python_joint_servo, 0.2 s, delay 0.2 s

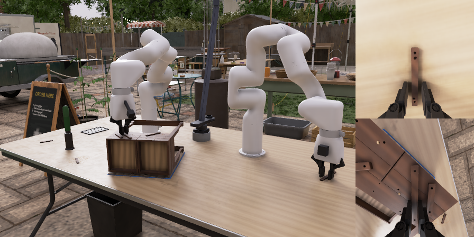R joints 82 38 -65 96 36 70 -59, 543 -37 183, 0 0 -100, 92 -39 0, 11. L joints -36 9 -36 148 13 25 -95, 168 692 26, 0 0 -100, 21 98 0, 26. Camera 1466 958 544, -77 -59 -23, -60 80 -3
right.servo_j([1.434, 0.655, -1.142, 1.680, 0.633, 1.225, -1.024])
right.gripper.move(0.011)
left.servo_j([-0.625, 0.164, -0.623, 2.577, 0.223, 0.444, -1.661])
left.gripper.move(0.026)

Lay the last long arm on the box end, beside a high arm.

right.servo_j([1.433, 0.657, -1.140, 1.683, 0.635, 1.221, -1.025])
right.gripper.move(0.026)
left.servo_j([-0.626, 0.166, -0.622, 2.576, 0.225, 0.444, -1.662])
left.gripper.move(0.000)
